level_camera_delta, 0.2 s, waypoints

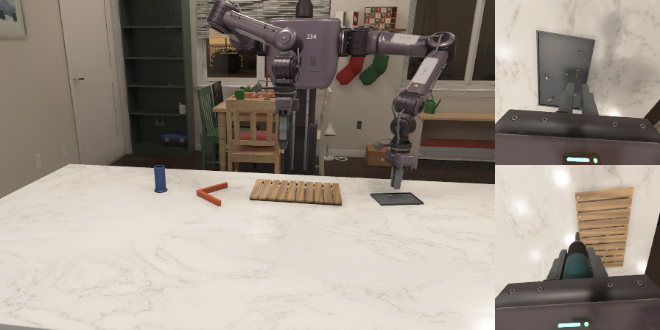R 115 276 1211, 0 100 0, 16 0 99, 33. L 516 469 1269, -1 100 0, -13 0 99, 12. Base. Camera 1273, 0 30 95, 100 0 0

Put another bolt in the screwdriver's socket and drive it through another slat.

R500500500500500500467 L489525497500500500507 B500500500
